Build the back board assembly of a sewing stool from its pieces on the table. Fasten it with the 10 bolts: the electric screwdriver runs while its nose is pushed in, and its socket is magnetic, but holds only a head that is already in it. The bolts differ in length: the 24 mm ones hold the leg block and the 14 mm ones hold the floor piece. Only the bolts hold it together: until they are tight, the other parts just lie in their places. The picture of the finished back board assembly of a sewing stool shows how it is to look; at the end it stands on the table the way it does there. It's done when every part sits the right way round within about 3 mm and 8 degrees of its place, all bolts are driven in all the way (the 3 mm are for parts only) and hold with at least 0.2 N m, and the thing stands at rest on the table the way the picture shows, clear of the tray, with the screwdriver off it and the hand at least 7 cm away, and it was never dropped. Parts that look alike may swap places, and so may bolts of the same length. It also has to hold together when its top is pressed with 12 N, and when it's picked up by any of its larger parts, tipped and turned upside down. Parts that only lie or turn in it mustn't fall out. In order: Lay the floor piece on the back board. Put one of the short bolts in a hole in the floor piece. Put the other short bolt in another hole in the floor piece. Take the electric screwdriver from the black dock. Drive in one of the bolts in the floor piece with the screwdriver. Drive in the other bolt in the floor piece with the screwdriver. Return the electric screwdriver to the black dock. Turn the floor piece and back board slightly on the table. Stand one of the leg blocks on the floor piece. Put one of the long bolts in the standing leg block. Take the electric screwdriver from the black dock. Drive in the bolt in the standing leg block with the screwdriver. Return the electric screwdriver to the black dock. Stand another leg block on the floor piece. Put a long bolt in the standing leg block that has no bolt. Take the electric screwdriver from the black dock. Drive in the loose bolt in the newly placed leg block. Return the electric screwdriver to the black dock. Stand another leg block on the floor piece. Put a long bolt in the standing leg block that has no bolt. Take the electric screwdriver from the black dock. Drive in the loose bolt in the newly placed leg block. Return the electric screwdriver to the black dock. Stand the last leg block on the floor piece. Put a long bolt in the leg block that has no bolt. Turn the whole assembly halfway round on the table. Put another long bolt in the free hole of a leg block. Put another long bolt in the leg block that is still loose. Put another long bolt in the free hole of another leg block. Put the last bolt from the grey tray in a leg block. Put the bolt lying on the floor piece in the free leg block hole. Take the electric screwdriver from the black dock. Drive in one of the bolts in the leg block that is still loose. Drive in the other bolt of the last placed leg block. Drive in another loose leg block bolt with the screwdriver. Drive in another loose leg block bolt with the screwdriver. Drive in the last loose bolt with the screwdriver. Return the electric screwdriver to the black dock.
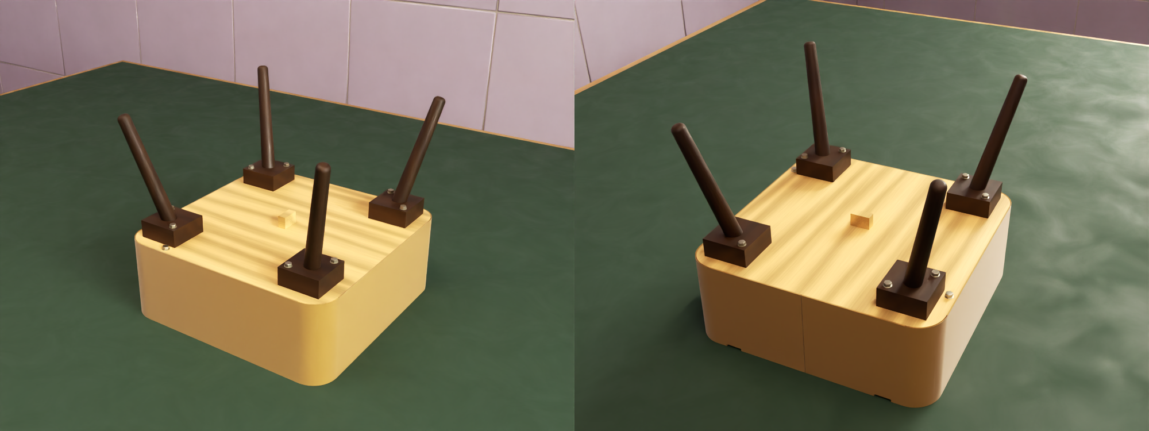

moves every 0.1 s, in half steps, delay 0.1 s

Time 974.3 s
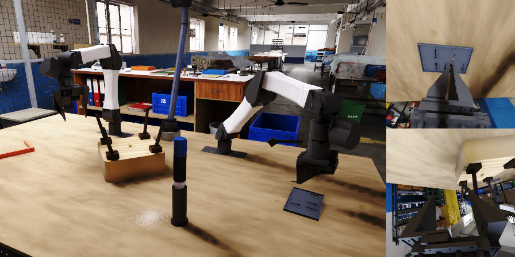C517 R387570505544568441580500560074 L582597432508600497563497578005

R514552521520498508500 L417434457482524474500
R508540512513498506500 L415438464483524476500
R505528507 L412438467482524479500
L407436471480524479500
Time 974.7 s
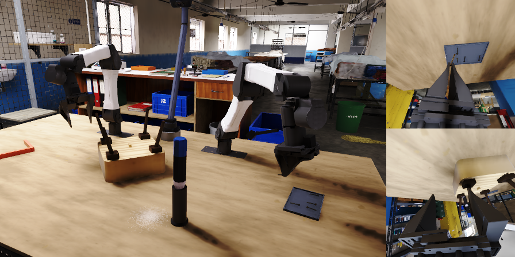C517 R390578509541577451579497561074 L566586424522596485574493566005

L407434476478522480500
L407432482476520481500
L408432486475520483500
L410434492476520485500
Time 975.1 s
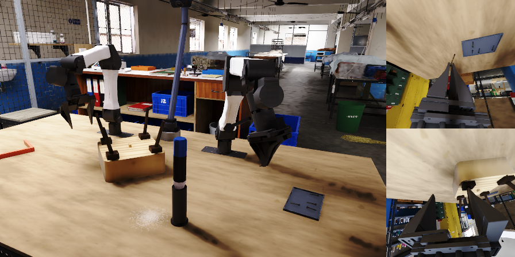C517 R390578509541578452579497561074 L546574418531589467584491554005

L406432499474520486500
L404432504474520488500
L402432511475518490500
L403438513476518492500
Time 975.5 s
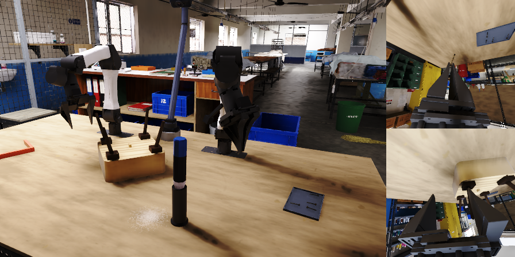C517 R390578509541578452579497561074 L529563417531581450590491542005

L400448516476518492500
L396458518476518493500
L393470521479516495500
L394478523480516497500
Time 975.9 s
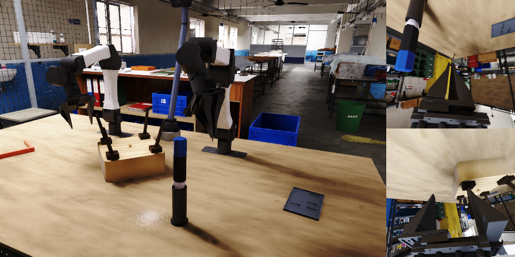C517 R390578509541578452579497561074 L512557420529573438594491533005

L393482527482516496500
L393480534482518496500
L395480539480518498500
L401482544481516500500
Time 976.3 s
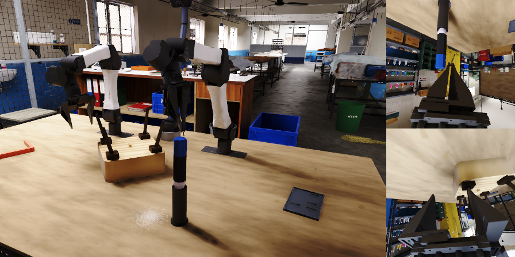C517 R390578509541578452579497561074 L491554424523566428597491522005

L406482546481516500500
L408480552482516502500
L408480558480516503500
L411478566480516505500
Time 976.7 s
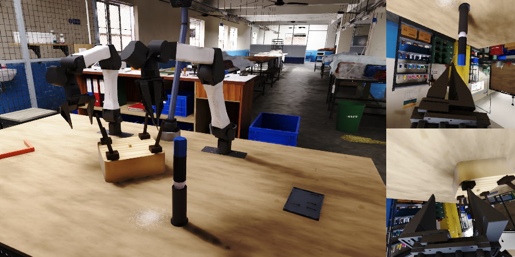C517 R390578509541578452579497561074 L472553432514558420599492511005

R500508500 L413476573481516507500
L419476577482516509500
L424478578482516509500
L428478578484516508500
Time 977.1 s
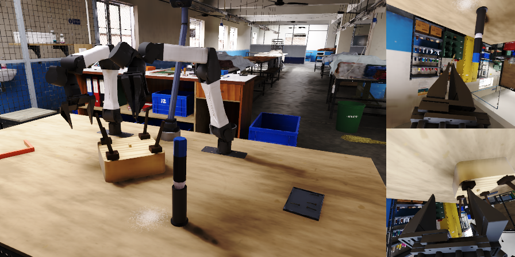C517 R390578509541578452579497561074 L453550447501549413600496499005

L432476583484514510500
L434476589484516510500
L438478594483516512500
L443478597483516512500
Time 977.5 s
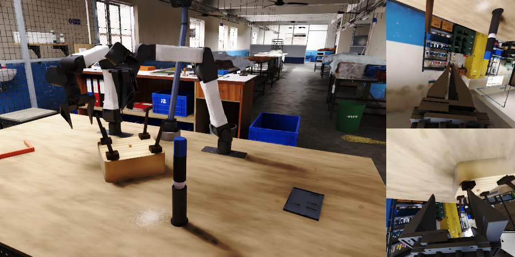C517 R390578509541578452579497561074 L441547460491542410599499490005

L449478601486516514500
L454476603486516515500
L460476603488516515500
L467476599489516517500
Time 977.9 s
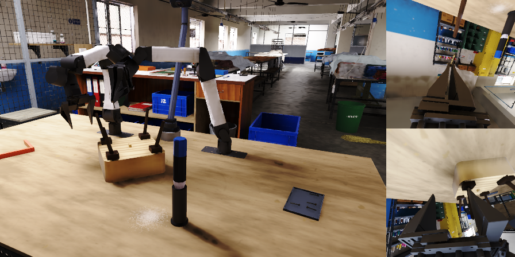C517 R390578509541578452579497561074 L431545479478533408597504478005

L471482597489514517500
L472500595490514514500
L467530582491512512500
L467558563493510509500
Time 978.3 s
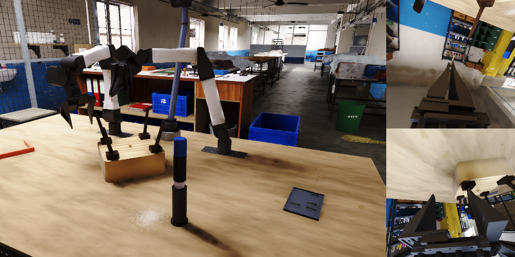C517 R390578509541578452579497561074 L424544497466525409594509467005

L470582542494508506500
L475598526495506504500
L483610517495506504500
L491612512496506501500
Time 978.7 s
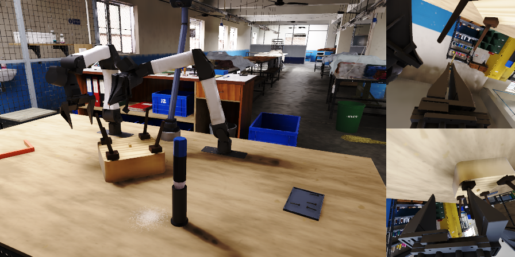C517 R390578509541578452579497561074 L418558507459520411591515461005

L497604503498506501500
L498584494
L497562491
L497546484
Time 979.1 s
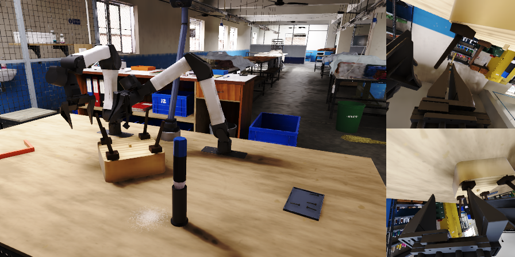C517 R390578509541578452579496561074 L417574507456518412589517458005

L497538480
L498534482499500496500
L500530487
L501524491
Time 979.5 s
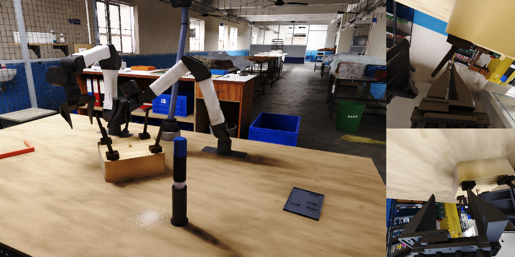C517 R390578509541578452579496561074 L416579504456518412589517459005

hold
L501516496
hold
L501516497
hold
R500508500
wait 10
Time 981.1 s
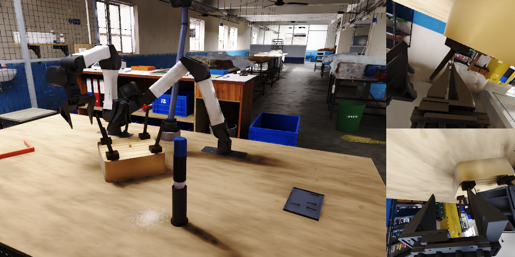C517 R390578509541578452579496561074 L416579504456518412589517458005

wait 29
L502516495499500496500
L504516492497498497500
L506518492
hold
L506516494
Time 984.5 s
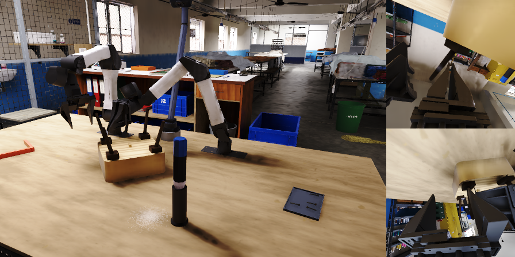C517 R390578509541578452579496561074 L416580504456517412589517458005

L504516494
L506518494
L506518494
L504520494
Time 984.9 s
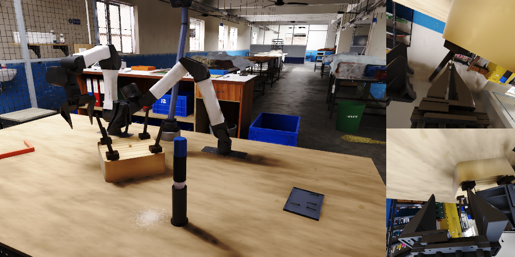C517 R390578509541578452579496561074 L417581504456517412589517458005

L504518494
L504518494
hold
L506518494
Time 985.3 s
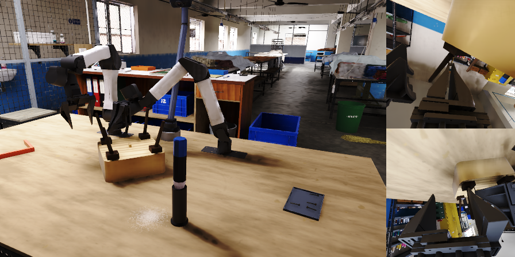C517 R390578509541578452579496561074 L416582504456517412589518458005

hold
hold
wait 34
L505516496499498496500
L506518498
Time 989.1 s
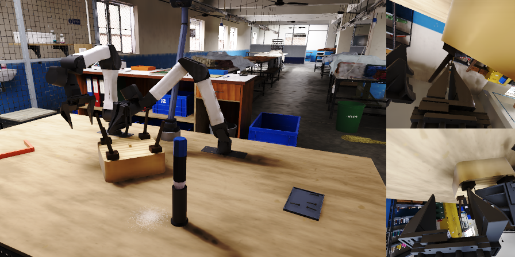C517 R390579509541578452579496561074 L417582504456517412589518458005

L505520496
L507522495499498498500
L506524500
L506524498
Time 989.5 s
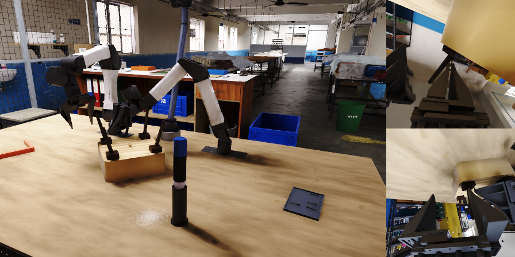C517 R390579509541578452579496561074 L417583504455517412589518458005

L506524498
L506526498
hold
L506524498499498498500
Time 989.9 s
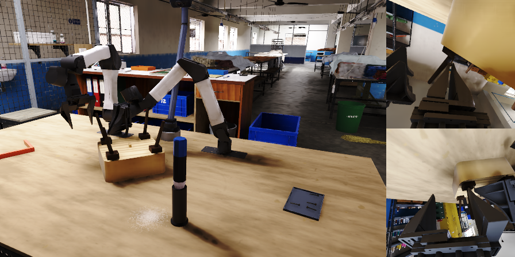C517 R390579509541578452579496561074 L416584504455517412589518458005

L506522500499498498514
L508522499499498496505
L507522495
L507522495499498496500
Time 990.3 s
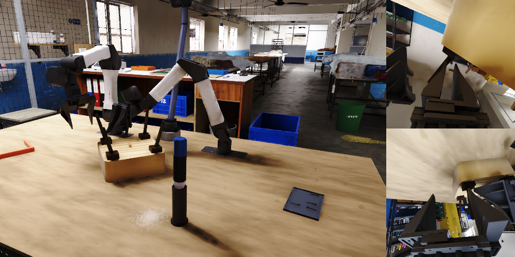C517 R390579509541578452579496561074 L416584504455516412589519458011

hold
hold
hold
hold
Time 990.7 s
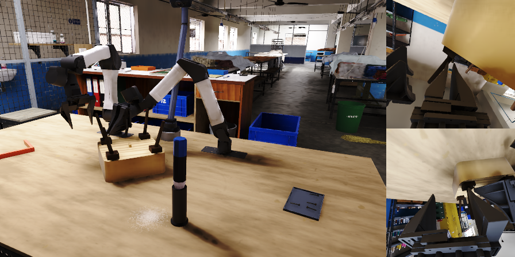C517 R390579509541578452579496561074 L416584504455516412589520458010

hold
hold
hold
hold
hold
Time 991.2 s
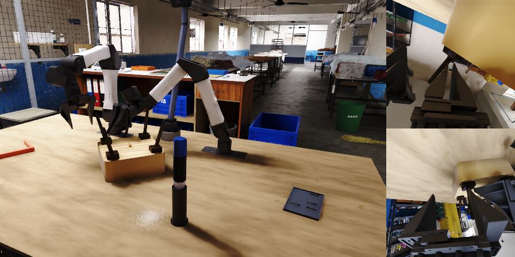C517 R390579509541578452579496561074 L416584504455516412589520458010

hold
hold
hold
hold
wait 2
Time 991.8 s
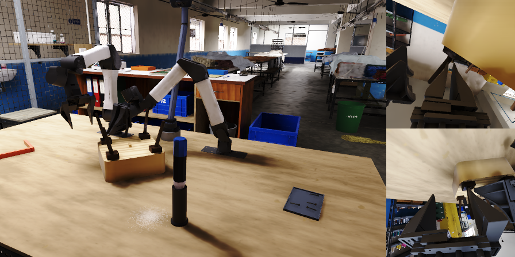C517 R390579509541578452579496561074 L416584504455516412589520458010

hold
hold
hold
hold
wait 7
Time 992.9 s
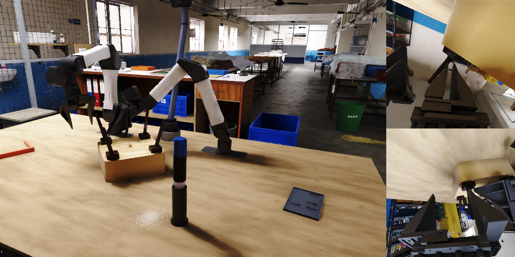C517 R390579509541578452579496562074 L416584504455516412589520458010

hold
hold
hold
hold
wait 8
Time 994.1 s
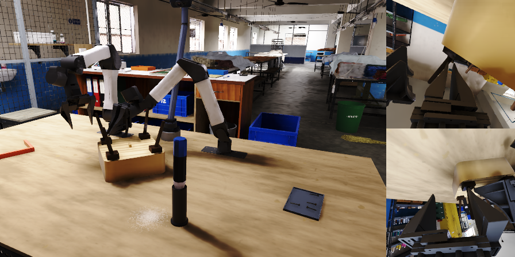C517 R390579509541578452579496562074 L416584504455516412589520458010

hold
hold
hold
hold
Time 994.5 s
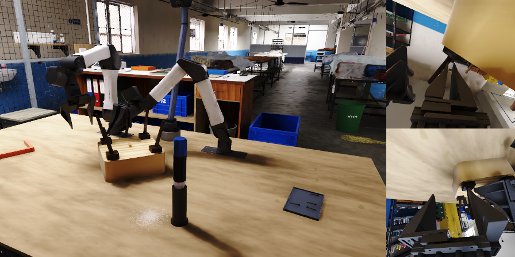C517 R390579509541578452579496562074 L416584504455516412589520458010

hold
hold
hold
hold
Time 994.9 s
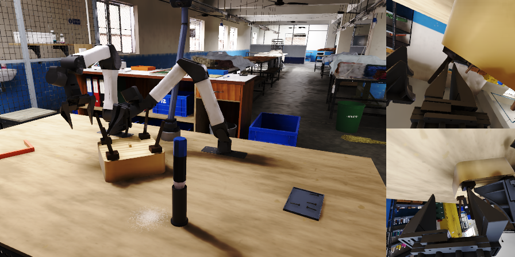C517 R390579509541578452579496562074 L416584504455516412589520458010

hold
hold
hold
hold
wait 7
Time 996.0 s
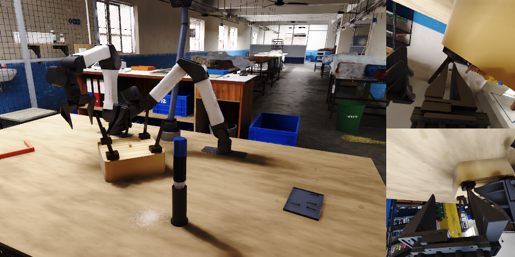C517 R390579509541578452579496562074 L416584504455516412589520458010

hold
hold
hold
hold
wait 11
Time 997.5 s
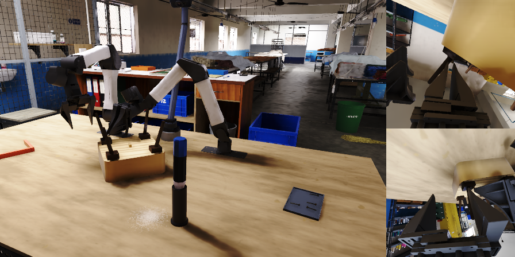C517 R390579509541578452579496562074 L416584504455516412589520458010

hold
hold
hold
hold
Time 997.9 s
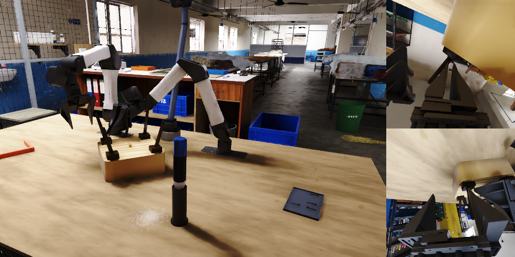C517 R390579509541578452579496562074 L416584504455516412589520458010

hold
hold
hold
hold
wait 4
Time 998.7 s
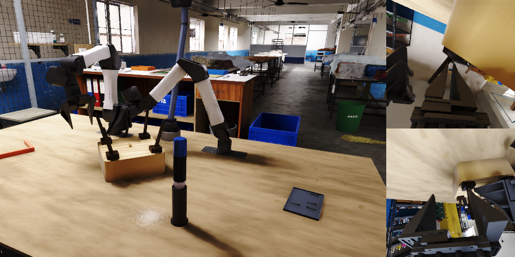C517 R390579509541578452579496562074 L416584504455516412589520458010

hold
hold
hold
hold
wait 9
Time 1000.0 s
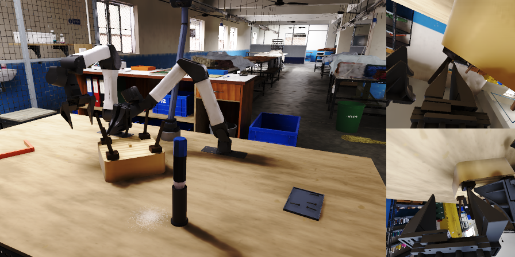C517 R390579509541578452579496562074 L416584504455516412589519458010

hold
hold
hold
hold
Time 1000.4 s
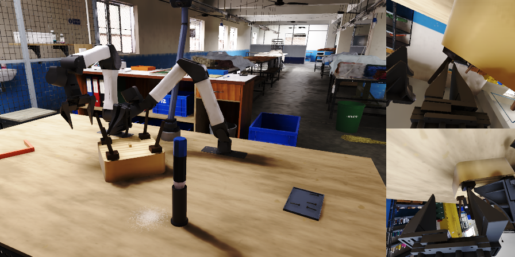C517 R390579509541578452579496562074 L416584504455516412589519458010

hold
hold
hold
hold
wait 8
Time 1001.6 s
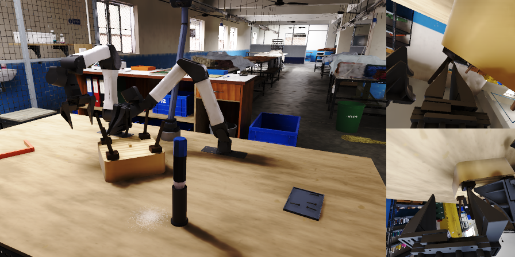C517 R390579509541578452579496562074 L416584504455516412589519458010

hold
hold
hold
hold
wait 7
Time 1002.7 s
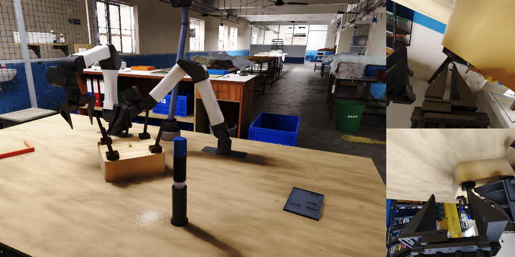C517 R390579509541578452579496562074 L416584504455516412589519458010

hold
hold
hold
hold
